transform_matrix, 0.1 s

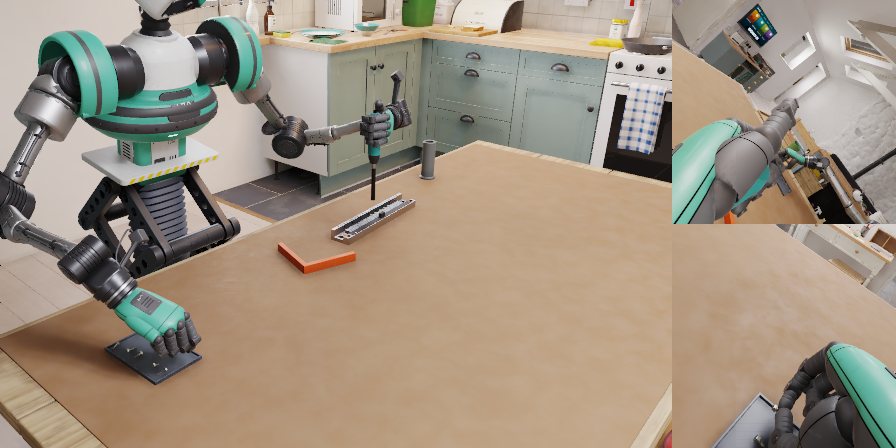R 557 -347 24, 4 24 -97, 95 29 11, 0, tips 18 40 106, 19 52 108, 6 45 63, -10 43 56, -22 42 51. L 398 285 272, -39 -92 3, -92 39 -3, 0, tips 65 -95 79, 22 -47 82, 5 -45 82, -11 -39 79, -29 -51 78. Base. Camera 1334 -843 658, -60 69 -41, 75 66 1
right matrix: -0.307 0.951 0.043 0.557 0.928 0.289 0.236 -0.347 0.212 0.112 -0.971 0.024; gripper: 0.000; thumb: 0.018 0.040 0.106; index: 0.019 0.052 0.108; middle: 0.006 0.045 0.063; ring: -0.010 0.043 0.056; little: -0.022 0.042 0.051
left matrix: -0.015 -0.922 -0.388 0.398 0.043 0.387 -0.921 0.285 0.999 -0.030 0.034 0.272; gripper: 0.000; thumb: 0.065 -0.095 0.079; index: 0.022 -0.047 0.082; middle: 0.005 -0.045 0.082; ring: -0.011 -0.039 0.079; little: -0.029 -0.051 0.078
base: 0.000 0.000 0.000

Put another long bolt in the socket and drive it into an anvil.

right matrix: -0.308 0.951 0.043 0.557 0.928 0.289 0.236 -0.347 0.212 0.112 -0.971 0.034; thumb: 0.020 0.056 0.096; index: 0.023 0.037 0.097; ring: -0.011 0.043 0.056
left matrix: -0.017 -0.922 -0.388 0.398 0.038 0.387 -0.921 0.275 0.999 -0.031 0.028 0.275; thumb: 0.064 -0.096 0.080; index: 0.022 -0.047 0.079; middle: 0.005 -0.045 0.079; ring: -0.011 -0.040 0.076
